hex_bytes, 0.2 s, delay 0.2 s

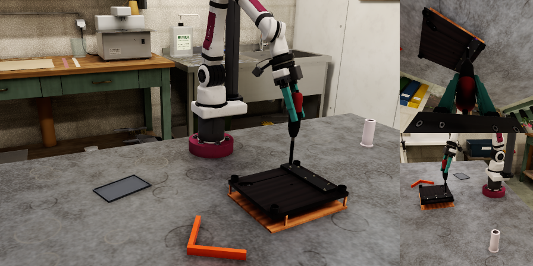R 275 305 987, 29 93 -24, 63 0 78, 34. Camera 537, 0 34 94, 100 0 0

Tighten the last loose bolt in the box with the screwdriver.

80F80681C800800800FFF
